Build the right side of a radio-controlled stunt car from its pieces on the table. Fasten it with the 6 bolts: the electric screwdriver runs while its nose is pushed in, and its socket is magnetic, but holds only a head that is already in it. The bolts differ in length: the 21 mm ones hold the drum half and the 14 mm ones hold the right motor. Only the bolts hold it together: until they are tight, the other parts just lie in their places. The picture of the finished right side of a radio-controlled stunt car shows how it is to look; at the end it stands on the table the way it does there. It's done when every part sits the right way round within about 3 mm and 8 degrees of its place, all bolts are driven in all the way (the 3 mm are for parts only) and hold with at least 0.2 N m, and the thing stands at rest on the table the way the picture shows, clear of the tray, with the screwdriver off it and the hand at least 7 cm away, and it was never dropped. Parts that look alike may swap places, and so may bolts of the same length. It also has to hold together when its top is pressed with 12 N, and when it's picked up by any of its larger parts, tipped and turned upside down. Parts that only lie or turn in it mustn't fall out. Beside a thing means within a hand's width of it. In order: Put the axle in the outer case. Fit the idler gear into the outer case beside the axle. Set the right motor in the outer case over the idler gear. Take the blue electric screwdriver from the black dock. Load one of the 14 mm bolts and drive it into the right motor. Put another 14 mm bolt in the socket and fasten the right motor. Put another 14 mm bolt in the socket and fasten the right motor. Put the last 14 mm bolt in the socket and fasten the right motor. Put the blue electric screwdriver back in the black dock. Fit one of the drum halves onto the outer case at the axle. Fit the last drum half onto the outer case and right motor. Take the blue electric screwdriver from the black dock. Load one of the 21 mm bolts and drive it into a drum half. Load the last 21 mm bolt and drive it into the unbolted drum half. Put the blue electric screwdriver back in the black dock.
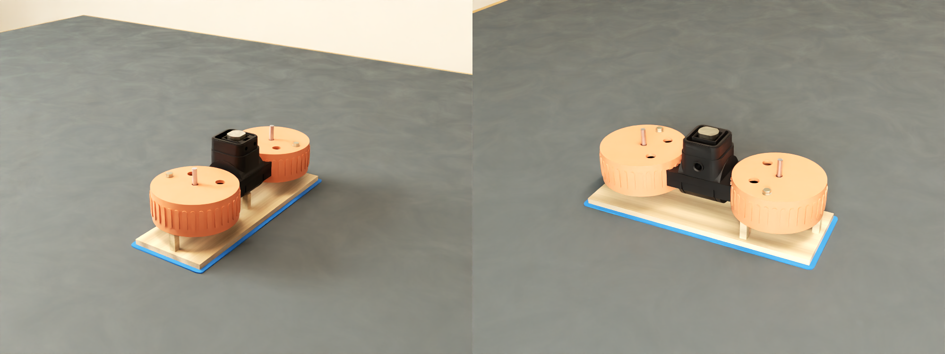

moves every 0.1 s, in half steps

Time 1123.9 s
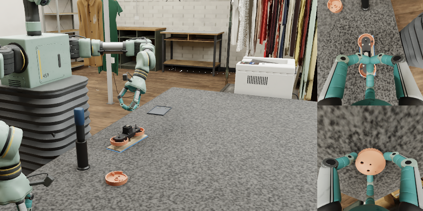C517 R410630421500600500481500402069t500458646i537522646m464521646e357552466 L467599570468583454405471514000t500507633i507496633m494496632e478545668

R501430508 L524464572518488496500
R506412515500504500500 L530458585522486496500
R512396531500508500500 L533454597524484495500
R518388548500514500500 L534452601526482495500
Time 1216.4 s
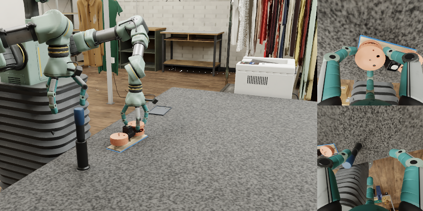C517 R426567487500600500407500464100t500442646i550529647m450529646e360523468 L475618577500600500523500403068t500542646i537479646m463479646e473517635

hold
L500498502
L498500502
L498502504500498498500
L498504504
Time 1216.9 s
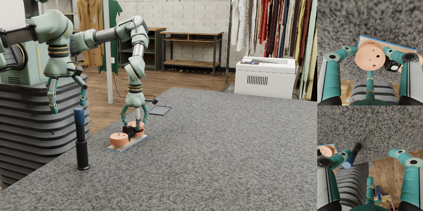C517 R426567487500600500407500464100t500442646i550529647m450529646e360523468 L475619577500600500523500403068t500542646i537479646m463479646e473518635

L498504502
L498504502498500500500
L498504502498504500500
L500504504
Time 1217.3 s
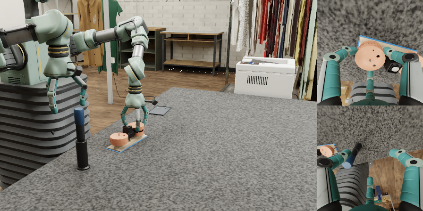C517 R426567487500600500407500464100t500442646i550529647m450529646e360523468 L475620577500600499523499403068t500542646i537479646m463479646e473518635

L498504502
L498504502500498500500
L498506502500494500500
L498506502500496500500
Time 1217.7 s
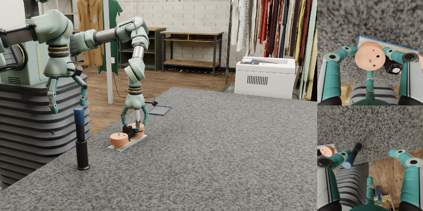C517 R426567487500600500407500464100t500442646i550529647m450529646e360523468 L475621577500600499523499403068t500542646i537479646m463479646e474519634

L500506504500500500500
L500504504500504500500m520513494
L500502504500506500500
L498502502
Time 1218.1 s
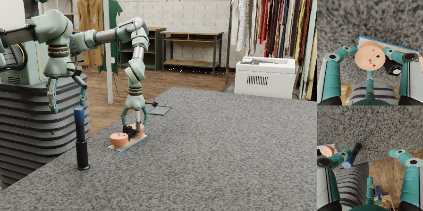C517 R426567487500600500407500464100t500442646i550529647m450529646e360523468 L475621577500600499522499403068t500542646i537479646m463479646e474520634

L498500502500498500500
hold
L498502504500494500500
L498500502500498500500
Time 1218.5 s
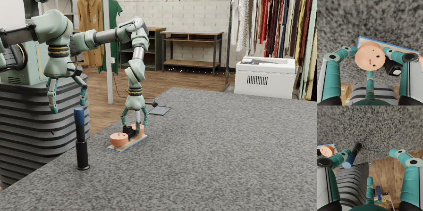C517 R426567487500600500407500464100t500442646i550529647m450529646e360523468 L475622577500600499523499403068t500542646i537479646m463479646e474520634

L498502502500502500500
L498504502500504500500
L498504504
L498504504
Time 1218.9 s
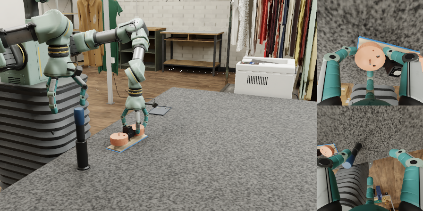C517 R426567487500600500407500464100t500442646i550529647m450529646e360523468 L475622577500600499523499403068t500542646i537479646m463479646e474521634

L498502504500500500500
L498502504500498500500
hold
hold
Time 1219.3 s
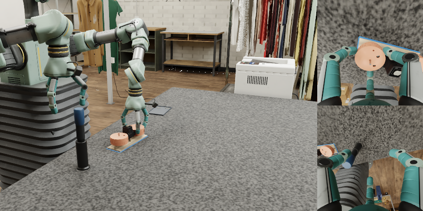C517 R426567487500600500407500464100t500442646i550529647m450529646e360523468 L475622577500600499523499403068t500542646i537479646m463479646e474521634

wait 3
Le523574540
hold
hold
Lm519513494
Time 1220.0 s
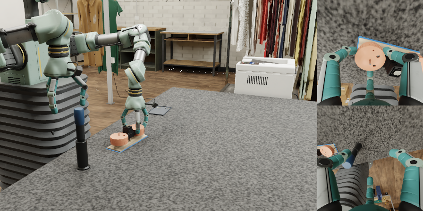C517 R426567487500600500407500464100t500442646i550529647m450529646e360523468 L475622577500600499523499403068t500542646i537479646m463479646e476528639

hold
hold
hold
hold
hold
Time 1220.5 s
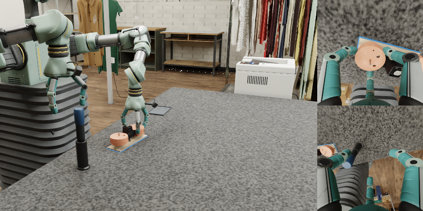C517 R426567487500600500407500464100t500442646i550529647m450529646e360523468 L475622577500600499523499403068t500542646i537479646m463479646e477529640

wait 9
Lt499484497
hold
hold
hold
hold
hold
hold
hold
hold
Lt499484497
Lt499484497
hold
Li482511495m519511494
Lt500492499i491505498m509506498
Lt500501500i500500501m500500501
Lt500502500i501499500m499499500
Lt500503500i502499500m498499500
L498500502t500503500i503498500m497499500
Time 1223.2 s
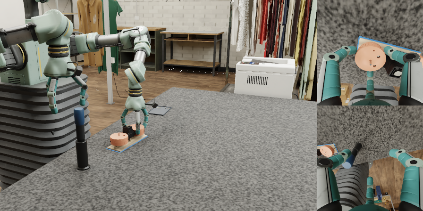C517 R426567487500600500407500464100t500442646i550529647m450529646e360523468 L475623577500600499523499403073t500545647i538479647m461478646e477529640

Lt500508500i508495500m493496500
Lt500507500i507496500
Lm496497500
Lt500501500
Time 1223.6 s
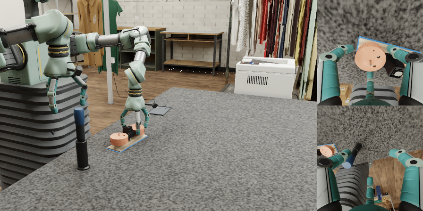C517 R426567487500600500407500464100t500442646i550529647m450529646e360523468 L475623577500600499523499403088t500553647i546474647m455474647e477529640

hold
L500496502
L498494502
L498486502
L498476502
L498462502
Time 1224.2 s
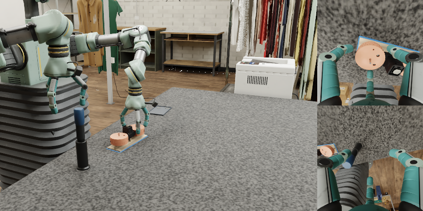C517 R426567487500600500407500464100t500442646i550529647m450529646e360523468 L475621577500600499523499403088t500553647i546474647m455474647e477528640

L498448502
L498438502
L500434502
L498442502
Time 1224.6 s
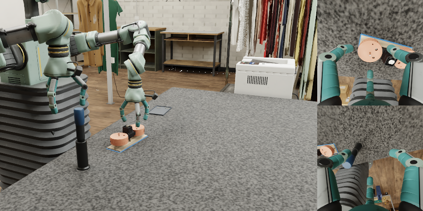C517 R426567487500600500407500464100t500442646i550529647m450529646e360523468 L475612577500600499523499403088t500553647i546474647m455474647e476523641

L498454502
L498470502
hold
hold
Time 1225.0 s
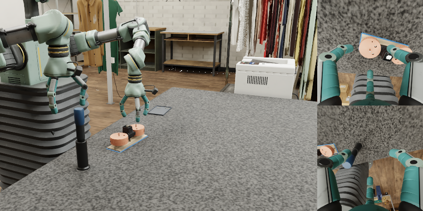C517 R426567487500600500407500464100t500442646i550529647m450529646e360523468 L475608577500600499523499403088t500553647i546474647m455474647e475519642

hold
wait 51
R499498506500498500500t500508500i494497500m506496500
R502498516500494500500t500514500i490494500m511494500
R508502533500488500500i490494500m511494500
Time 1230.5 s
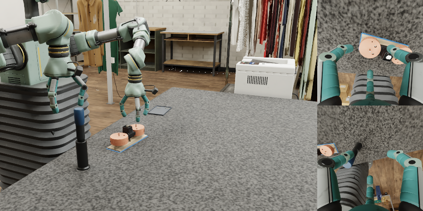C517 R426568488500600500407500462083t500452646i544525647m457525646e360523468 L475608577500600499523499403088t500553647i546474647m455474647e475519642

R515506559500480500500t500510500i490494500m511494500
R521510582500472500500t500501500i498499500m502499500
R525510598500466500500t500505499i493496499m507496499
R525510596500466500500t500511498i487492497m513492497
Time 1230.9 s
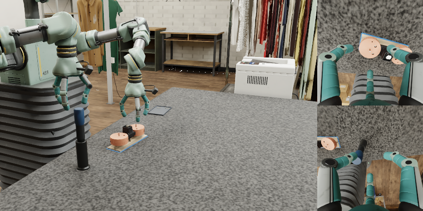C517 R429569499500600500414500449067t500459646i537521646m464521646e366523469 L475608577500600499523499403088t500553647i546474647m455474647e475519642

R519506578500472500500t500515497i482489495m518490495
R510504555500482500500t500514498i484491496m516491496
R503500530500490500500t500494502i506504503m493504503
Ri511507504m488507504
